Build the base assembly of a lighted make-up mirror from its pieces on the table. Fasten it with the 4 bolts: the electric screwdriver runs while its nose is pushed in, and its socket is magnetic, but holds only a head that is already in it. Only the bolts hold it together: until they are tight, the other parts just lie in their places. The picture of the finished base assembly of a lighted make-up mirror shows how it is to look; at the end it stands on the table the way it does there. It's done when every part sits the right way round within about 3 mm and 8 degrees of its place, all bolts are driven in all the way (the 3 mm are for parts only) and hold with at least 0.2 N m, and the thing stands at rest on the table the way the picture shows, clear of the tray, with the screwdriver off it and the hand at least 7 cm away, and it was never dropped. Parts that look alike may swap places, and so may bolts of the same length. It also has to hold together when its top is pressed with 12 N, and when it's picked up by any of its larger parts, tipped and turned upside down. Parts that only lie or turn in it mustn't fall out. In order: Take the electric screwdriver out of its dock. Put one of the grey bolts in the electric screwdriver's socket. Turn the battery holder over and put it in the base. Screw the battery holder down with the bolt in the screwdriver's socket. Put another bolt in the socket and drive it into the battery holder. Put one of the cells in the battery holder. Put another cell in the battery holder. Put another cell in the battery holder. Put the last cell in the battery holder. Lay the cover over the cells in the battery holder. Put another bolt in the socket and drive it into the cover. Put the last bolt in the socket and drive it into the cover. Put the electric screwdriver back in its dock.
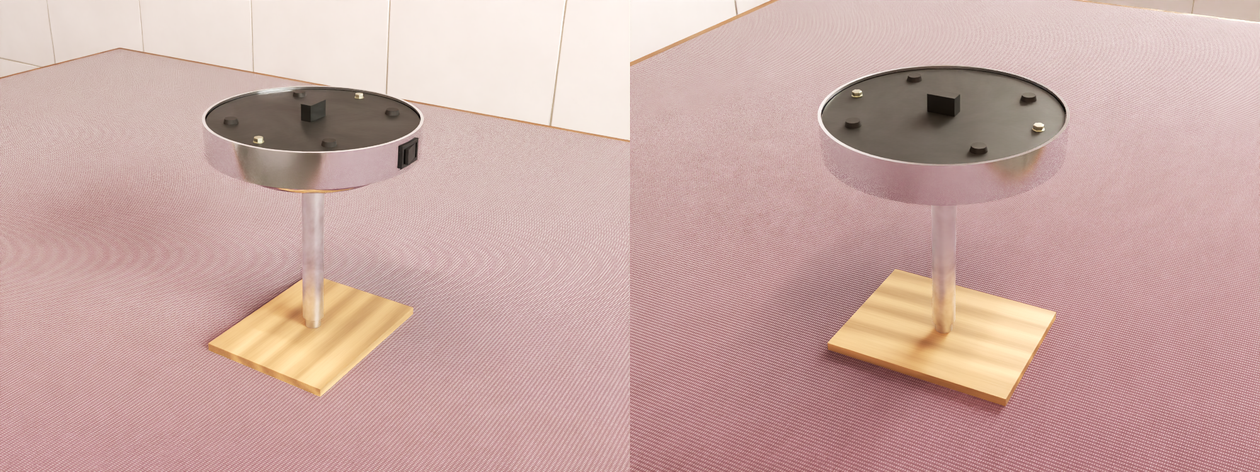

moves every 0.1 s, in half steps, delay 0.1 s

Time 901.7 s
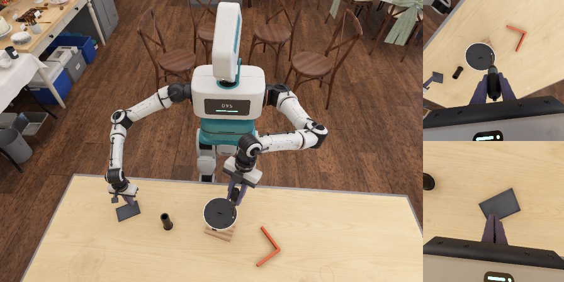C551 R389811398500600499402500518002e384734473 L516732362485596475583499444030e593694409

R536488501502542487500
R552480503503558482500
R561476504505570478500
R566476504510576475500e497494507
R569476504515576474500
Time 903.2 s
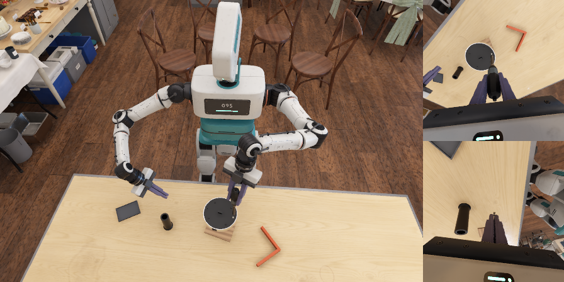C551 R440794400557582497547471584002e385736476 L516732362485596475583499444030e593694409

R568474500549560472500
R569476502551558473500e504506495
R567474501553554472500
R567472501555552471500
R569474504558550471500
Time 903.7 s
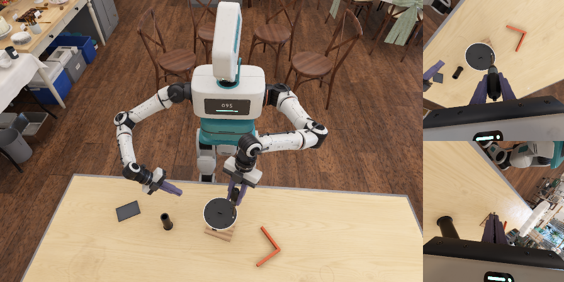C551 R459786400574567496565429526002e386739475 L516732362485596475583499444030e593694409

R567474505560546472500 L499494506
R565474502562544471500 L493484519
R566472499565542472500 L484470536
R566470499566538470500 L477458554
R566470499566534470500 L476452567e490466506
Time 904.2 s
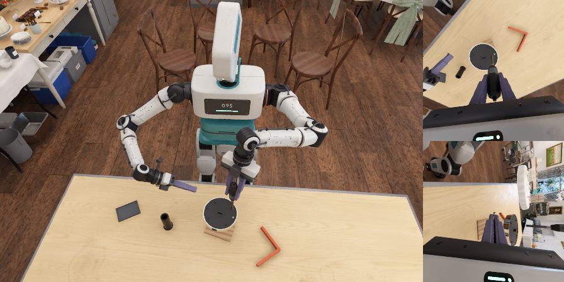C551 R477778400588547495541420455002e388743473 L514727367485595475583499444030e592692410

R564470500567532472500e510512489 L474456572
R565470502569530471500 L474468575
R563474503572526472500 L474482575
R559478504570520473500 L474492572
R552476501562516475500 L475504565
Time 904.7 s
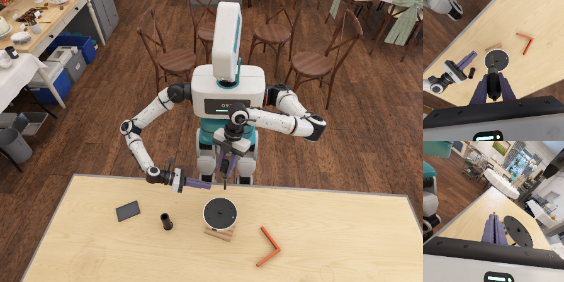C551 R495771400596526494504462407002e392748470 L507719387485595474583498444030e589685411

R543478501553514479500 L479510553
R532484502539508483500 L483508541
R519490500526504489500 L489504528
R507496500
L499500503
